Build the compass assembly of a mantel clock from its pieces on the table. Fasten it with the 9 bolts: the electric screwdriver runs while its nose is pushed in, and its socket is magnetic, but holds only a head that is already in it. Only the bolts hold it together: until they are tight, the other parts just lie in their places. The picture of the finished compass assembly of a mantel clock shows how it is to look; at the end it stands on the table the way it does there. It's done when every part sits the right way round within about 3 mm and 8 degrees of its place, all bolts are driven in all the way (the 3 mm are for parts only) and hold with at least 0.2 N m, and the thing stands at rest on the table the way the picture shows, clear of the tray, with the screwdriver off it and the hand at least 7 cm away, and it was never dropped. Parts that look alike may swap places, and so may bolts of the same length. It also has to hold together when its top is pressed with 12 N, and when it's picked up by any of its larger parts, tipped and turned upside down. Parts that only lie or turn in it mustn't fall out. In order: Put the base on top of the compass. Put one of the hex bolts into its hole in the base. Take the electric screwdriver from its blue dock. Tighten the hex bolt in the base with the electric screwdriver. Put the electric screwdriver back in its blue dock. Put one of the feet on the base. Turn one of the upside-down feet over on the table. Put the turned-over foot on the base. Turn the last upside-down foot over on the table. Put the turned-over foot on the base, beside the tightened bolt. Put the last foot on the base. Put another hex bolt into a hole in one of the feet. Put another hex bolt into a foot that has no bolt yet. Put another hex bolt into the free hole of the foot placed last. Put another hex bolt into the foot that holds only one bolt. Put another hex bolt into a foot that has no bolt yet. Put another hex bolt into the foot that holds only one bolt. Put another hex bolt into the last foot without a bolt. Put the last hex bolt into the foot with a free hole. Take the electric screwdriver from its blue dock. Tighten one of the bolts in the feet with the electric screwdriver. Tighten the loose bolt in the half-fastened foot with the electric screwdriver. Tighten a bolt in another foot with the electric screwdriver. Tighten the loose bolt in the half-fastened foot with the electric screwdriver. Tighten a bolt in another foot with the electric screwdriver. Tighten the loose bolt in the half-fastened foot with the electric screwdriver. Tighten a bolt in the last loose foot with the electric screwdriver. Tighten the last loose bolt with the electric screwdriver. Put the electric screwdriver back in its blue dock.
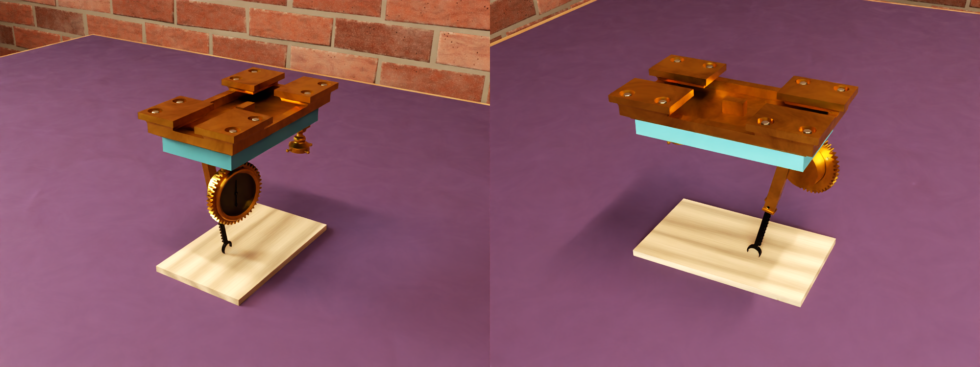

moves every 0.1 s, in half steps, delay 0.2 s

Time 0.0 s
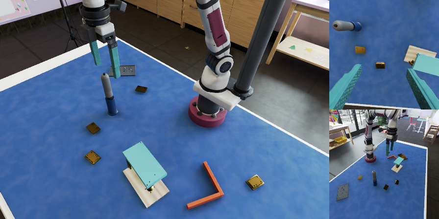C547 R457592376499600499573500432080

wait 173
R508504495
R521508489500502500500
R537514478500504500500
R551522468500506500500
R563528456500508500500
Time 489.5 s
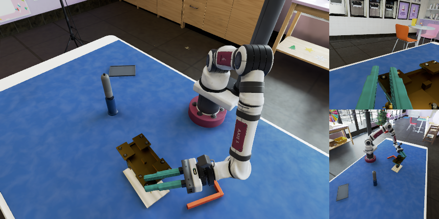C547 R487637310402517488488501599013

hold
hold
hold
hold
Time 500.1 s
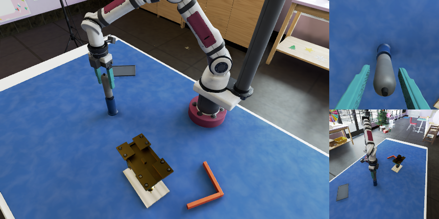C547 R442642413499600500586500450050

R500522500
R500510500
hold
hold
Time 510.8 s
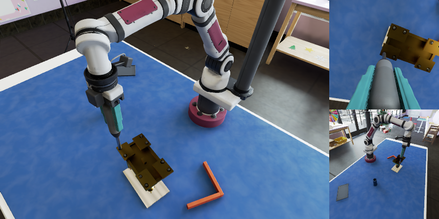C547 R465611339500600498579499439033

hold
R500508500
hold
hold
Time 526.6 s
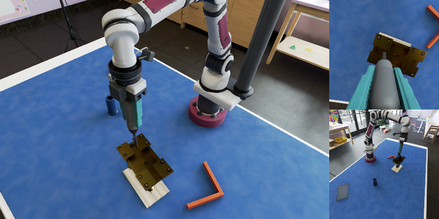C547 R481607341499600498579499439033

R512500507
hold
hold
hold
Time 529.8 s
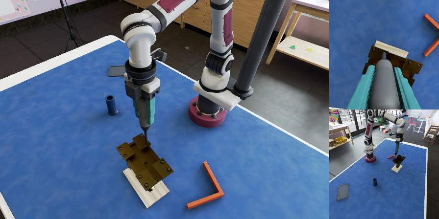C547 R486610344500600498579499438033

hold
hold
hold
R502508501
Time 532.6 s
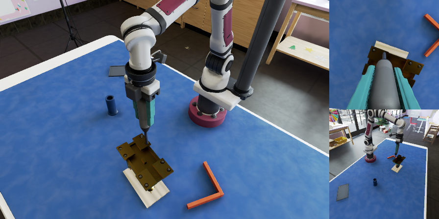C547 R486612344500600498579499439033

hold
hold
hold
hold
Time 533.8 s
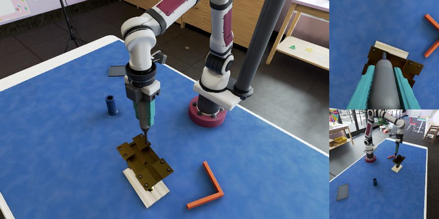C547 R486612344500600498579499439033

hold
hold
hold
hold
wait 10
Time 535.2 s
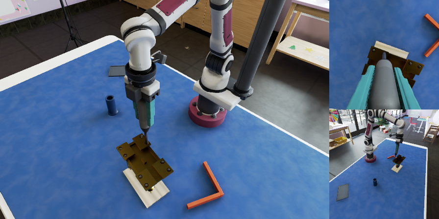C547 R486612344500600498579499439033

hold
hold
hold
R502506501
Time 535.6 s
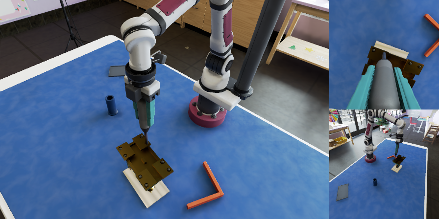C547 R486612344500600498579499439033

R502504501
R502498501
R501492503
R500486504
R496478510
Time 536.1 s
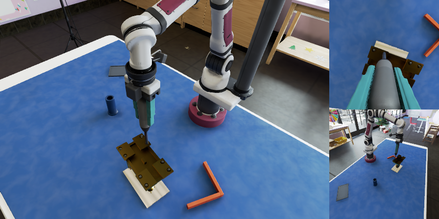C547 R486611344500600498579499439033

R491472518
R481482526
R479492527
R483498520
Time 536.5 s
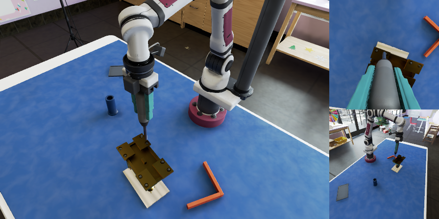C547 R484607348500600498579499439033

R490502513
hold
hold
hold
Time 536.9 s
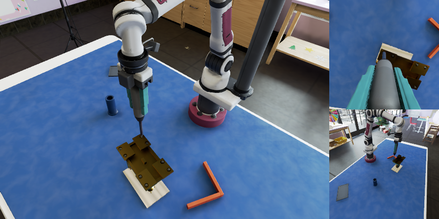C547 R481608351500600498579499439033

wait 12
R500502500
R500506500
R500508500
R498510499
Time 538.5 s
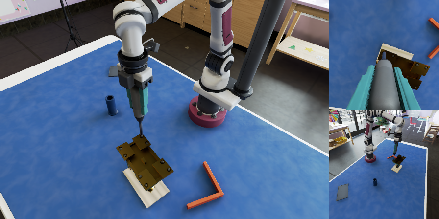C547 R481608351500600498579499438033

R500510500
R502510501
hold
hold
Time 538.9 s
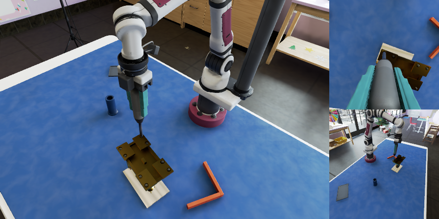C547 R481610351500600498579499439033

R499508502
R500508500
hold
R502506501
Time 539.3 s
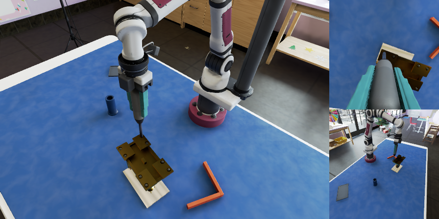C547 R481610351500600498579499439033

hold
R502506501
R502508501
hold
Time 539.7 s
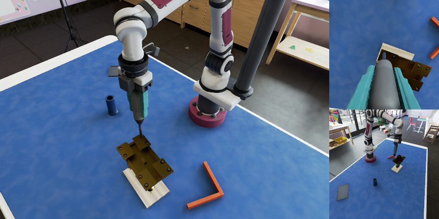C547 R481610351500600498579499439033

hold
hold
R500508500
hold
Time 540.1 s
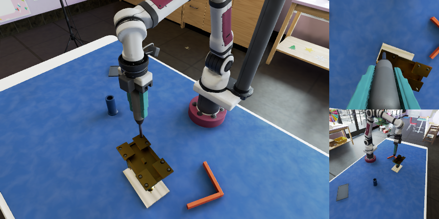C547 R481611351500600498579499439033

hold
R502506501
hold
R502508501
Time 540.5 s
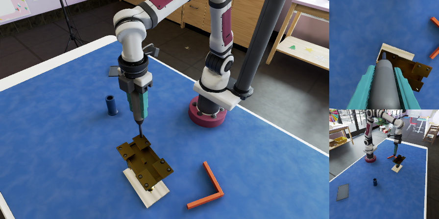C547 R481611351500600498579499439033

hold
hold
hold
hold
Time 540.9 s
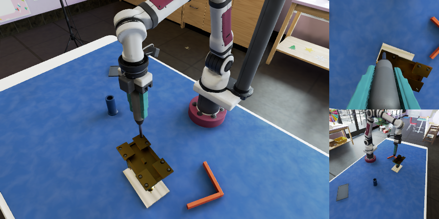C547 R481611351500600498579499439033

R502508501
hold
R502508501
hold
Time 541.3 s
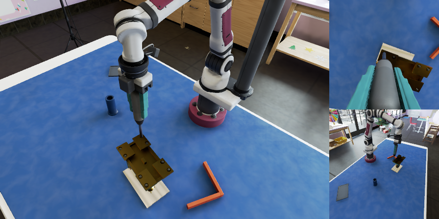C547 R481611351500600498579499439033

R500508500
R500508500
hold
R502508501
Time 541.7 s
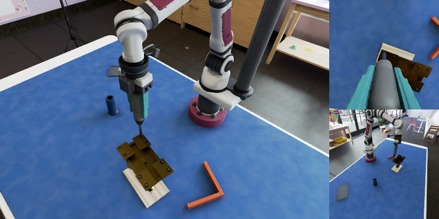C547 R481611350500600498579499439033

hold
R502508501
hold
R502510501
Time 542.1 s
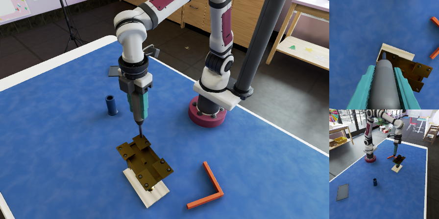C547 R481612351500600498579499438033

hold
hold
R500508500
hold
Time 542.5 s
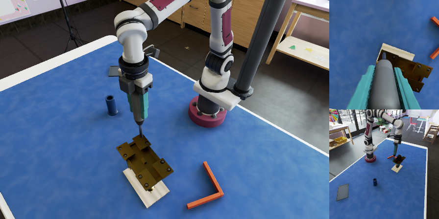C547 R481612351500600498579499438033

hold
R502508501
hold
R502508501
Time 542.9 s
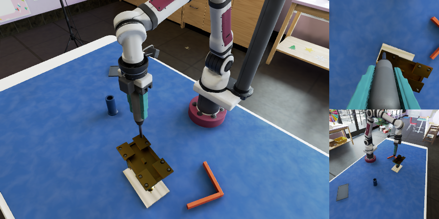C547 R481612350500600498579499438033

hold
hold
hold
R502508501
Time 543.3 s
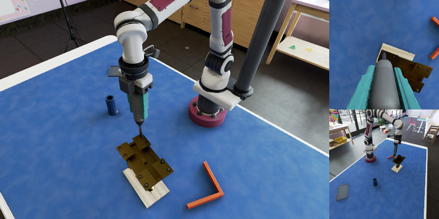C547 R481612351500600498579499438033

hold
R500508500
hold
hold
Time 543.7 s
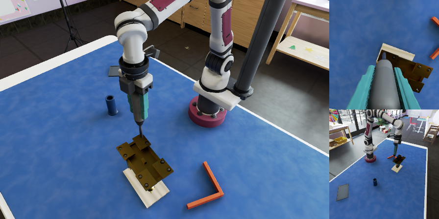C547 R481612351500600498580499439033

hold
hold
hold
R502510501
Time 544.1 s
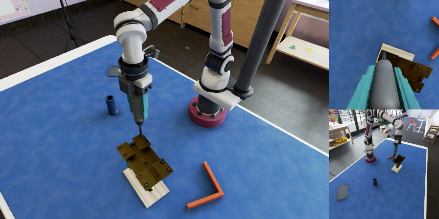C547 R481612350500600498579499439033

hold
hold
R502508501
hold
hold
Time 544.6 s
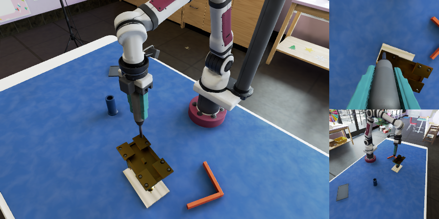C547 R481612351500600498579499439033

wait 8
R500506500
R500502500
R502494501
R503488499
R504480493
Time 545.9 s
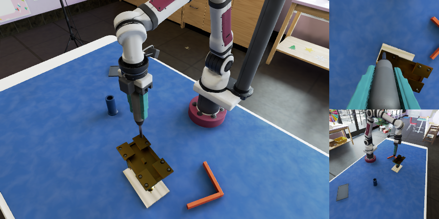C547 R481612350500600498579499439033

R511470483
R523476467
R539488449
R548496438
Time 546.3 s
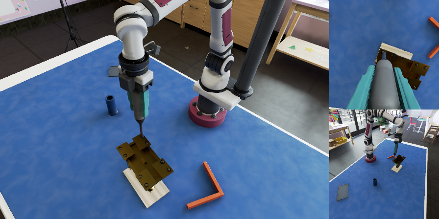C547 R483607348500600499579499438033

R551502433
R549504436
R542504444
R530504460
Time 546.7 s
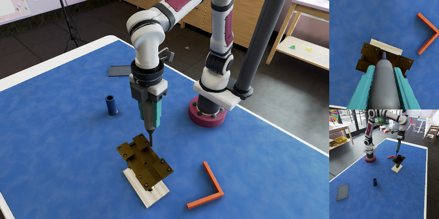C547 R493607335500600499579500439033

R518504476
R508502491
hold
R500498500
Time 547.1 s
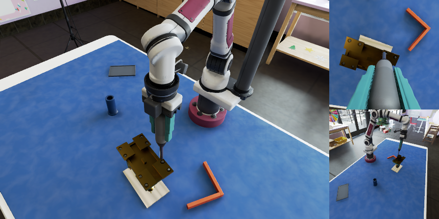C547 R498608328500600499579499439033

hold
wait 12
R501502498
R501506498
R501510498
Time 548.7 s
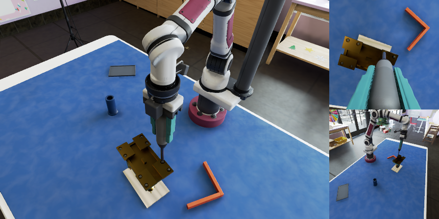C547 R499608328500600498579499439033

R498510499
R500510500
R500508500
R500506500
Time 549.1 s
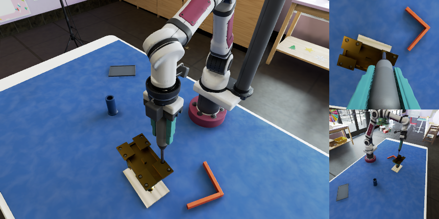C547 R499610328500600498579499438033

hold
R499506502
hold
R501508503
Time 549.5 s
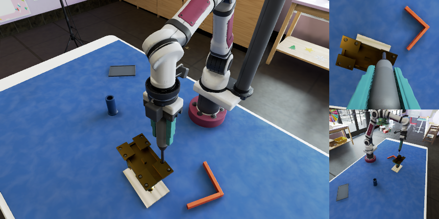C547 R499610327500600497579498438033

hold
R500508500
hold
hold
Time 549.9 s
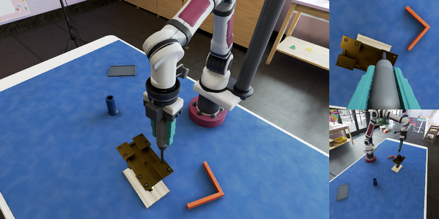C547 R499610327500600497579498439033

R501506503
R501508503
hold
hold
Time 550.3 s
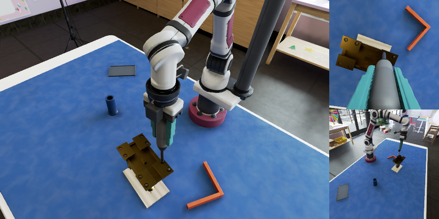C547 R499611327500600498579498439033

hold
hold
R500508500
hold
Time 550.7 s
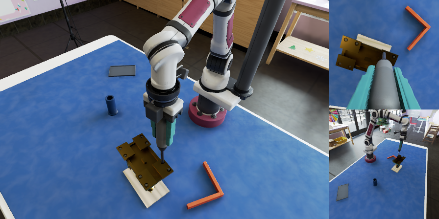C547 R499611327500600498579498439033

hold
hold
hold
R501508503
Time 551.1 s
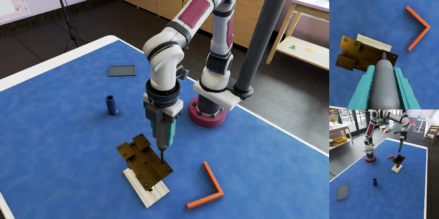C547 R499611327500600498579499439033

hold
hold
hold
hold
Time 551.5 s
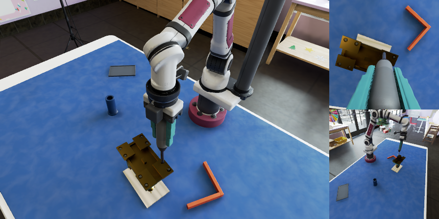C547 R499611328500600498579498439033

hold
R500508500
hold
hold
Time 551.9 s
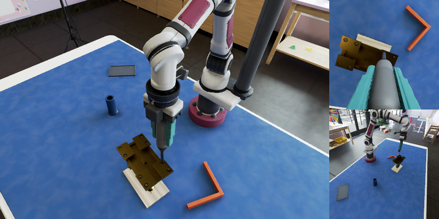C547 R499611327500600498579498439033

R501508503
hold
hold
hold
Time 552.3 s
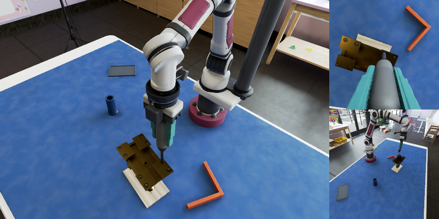C547 R499612327500600498579498439033

hold
R500508500
hold
hold
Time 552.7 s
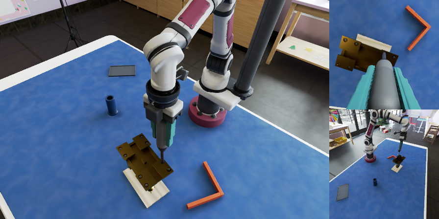C547 R499612327500600498579498439033

R501508503
hold
hold
hold
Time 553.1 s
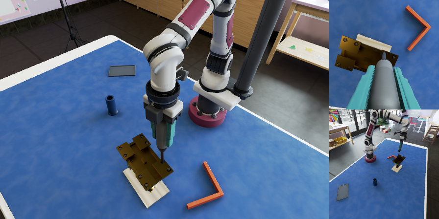C547 R499612327500600498579498439033

R500508500
hold
hold
R501510503
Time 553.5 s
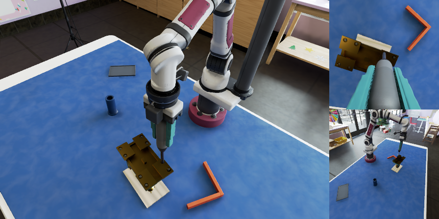C547 R499612327500600498579498439033

hold
R499508502
hold
hold
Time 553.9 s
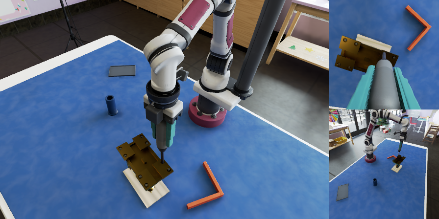C547 R499612328500600497579498439033

hold
hold
hold
hold
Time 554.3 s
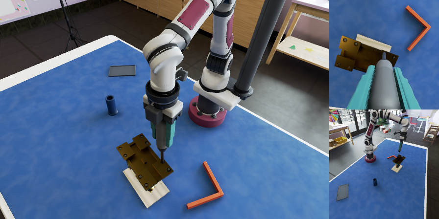C547 R499612327501600498579498439033

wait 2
R502510501
hold
R500508500
R499508502
hold
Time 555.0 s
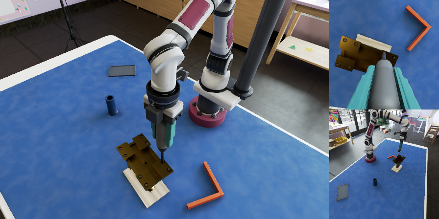C547 R499612327500600498579499439033

hold
hold
hold
hold
